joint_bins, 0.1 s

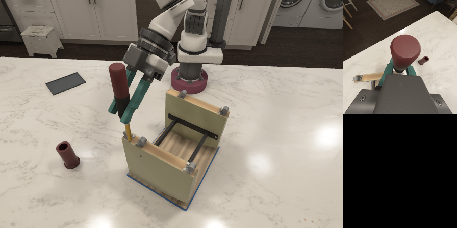R joints 13 17 100 -47 35 47, 492 -195 293, 51 -44 -74, -66 -75 0, 29. Camera 796 -96 610, -69 2 -72, -1 100 4

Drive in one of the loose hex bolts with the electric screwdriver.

128 128 128 128 128 128 0
